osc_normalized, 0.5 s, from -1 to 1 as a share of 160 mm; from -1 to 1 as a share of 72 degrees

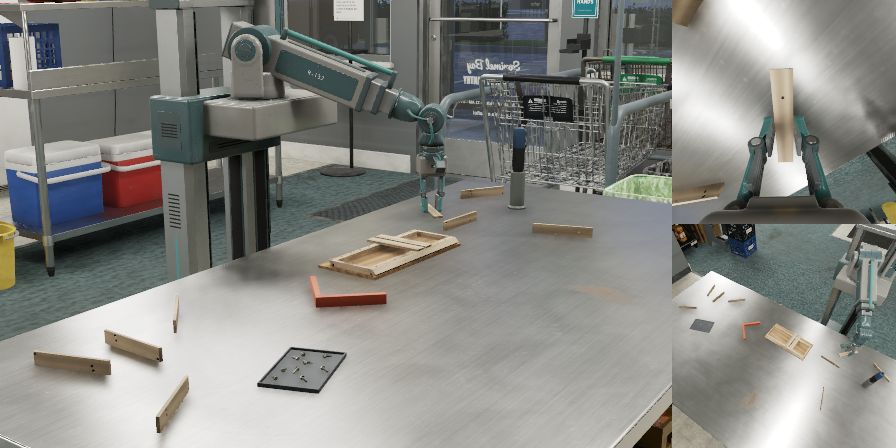R 472 183 16, 0 0 -100, -70 -72 0, 23. Base. Camera 1688 -1865 578, -58 78 -25, 80 59 -1

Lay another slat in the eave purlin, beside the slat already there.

[0.068, -0.227, 0.201, 0.016, -0.001, -0.168, 0.59, 0.000, 0.000, 0.000]
